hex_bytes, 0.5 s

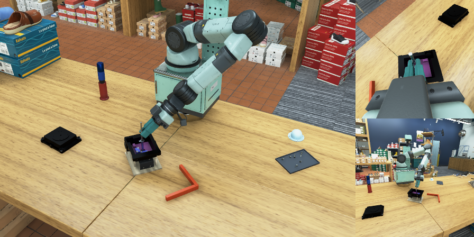R -131 830 1109, -71 65 -27, -35 0 94, 7. Camera 973, 0 57 82, 100 0 0

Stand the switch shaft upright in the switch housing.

7D47FD828800800800FF8
